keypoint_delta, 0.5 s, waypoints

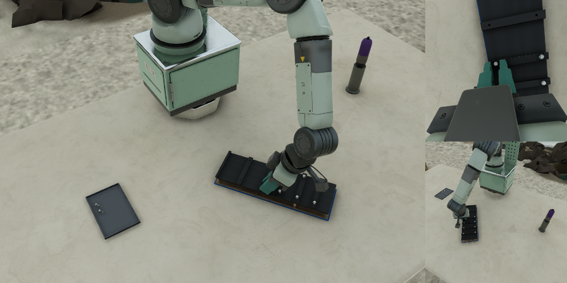R 137 854 664, -38 91 16, 39 0 92, 14. Camera 898, -1 72 69, 100 1 0

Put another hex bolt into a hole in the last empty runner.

R435450499520512476531511506
